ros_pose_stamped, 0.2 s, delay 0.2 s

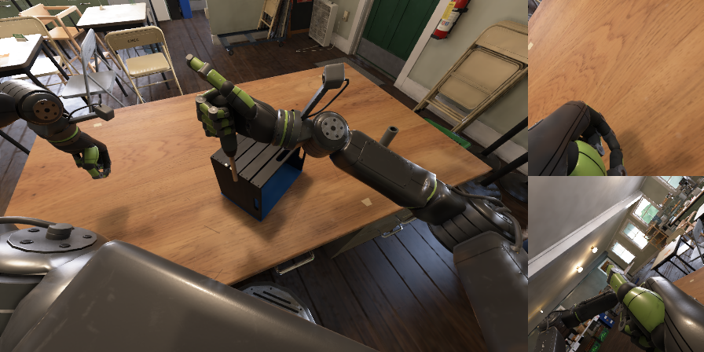R 266 213 430, -81 57 11, 58 80 16, 0, tips 64 95 80, 22 35 62, 5 32 57, -11 29 54, -28 42 70. L 234 539 174, -46 -24 -86, -65 -57 51, 0, tips 18 -40 106, 19 -53 108, 7 -43 68, -10 -42 60, -21 -41 54. Base. Camera 90 29 608, 56 20 -81, 35 -94 0
right_pose: {position: {x: 0.2657, y: 0.2131, z: 0.4302}, orientation: {x: -0.149, y: -0.652, z: -0.281, w: 0.689}}
right_gripper: {position: 0.0000}
right_thumb: {thumb_x: 0.0644, thumb_y: 0.0950, thumb_z: 0.0800}
right_index: {index_x: 0.0217, index_y: 0.0346, index_z: 0.0624}
right_middle: {middle_x: 0.0055, middle_y: 0.0320, middle_z: 0.0574}
right_ring: {ring_x: -0.0112, ring_y: 0.0290, ring_z: 0.0536}
right_little: {little_x: -0.0283, little_y: 0.0422, little_z: 0.0697}
left_pose: {position: {x: 0.2335, y: 0.5389, z: 0.1740}, orientation: {x: 0.871, y: -0.413, z: -0.161, w: 0.214}}
left_gripper: {position: 0.0000}
left_thumb: {thumb_x: 0.0180, thumb_y: -0.0400, thumb_z: 0.1063}
left_index: {index_x: 0.0190, index_y: -0.0528, index_z: 0.1078}
left_middle: {middle_x: 0.0068, middle_y: -0.0434, middle_z: 0.0676}
left_ring: {ring_x: -0.0096, ring_y: -0.0415, ring_z: 0.0595}
left_little: {little_x: -0.0212, little_y: -0.0406, little_z: 0.0540}
base: {forward: 0.0000, left: 0.0000, turn_left: 0.000}

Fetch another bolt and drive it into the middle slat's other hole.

right_pose: {position: {x: 0.2657, y: 0.2129, z: 0.4306}, orientation: {x: -0.149, y: -0.654, z: -0.280, w: 0.687}}
right_thumb: {thumb_x: 0.0639, thumb_y: 0.0952, thumb_z: 0.0800}
right_index: {index_x: 0.0217, index_y: 0.0357, index_z: 0.0617}
right_middle: {middle_x: 0.0054, middle_y: 0.0353, middle_z: 0.0561}
right_ring: {ring_x: -0.0115, ring_y: 0.0318, ring_z: 0.0510}
right_little: {little_x: -0.0283, little_y: 0.0422, little_z: 0.0685}
left_pose: {position: {x: 0.2859, y: 0.4837, z: 0.1936}, orientation: {x: 0.757, y: -0.584, z: -0.173, w: 0.237}}
left_thumb: {thumb_x: 0.0183, thumb_y: -0.0418, thumb_z: 0.1056}
left_index: {index_x: 0.0200, index_y: -0.0498, index_z: 0.1058}
left_middle: {middle_x: 0.0067, middle_y: -0.0433, middle_z: 0.0684}
left_ring: {ring_x: -0.0096, ring_y: -0.0417, ring_z: 0.0593}
left_little: {little_x: -0.0209, little_y: -0.0406, little_z: 0.0540}
base: {forward: 0.0001, left: -0.0001, turn_left: 0.000}
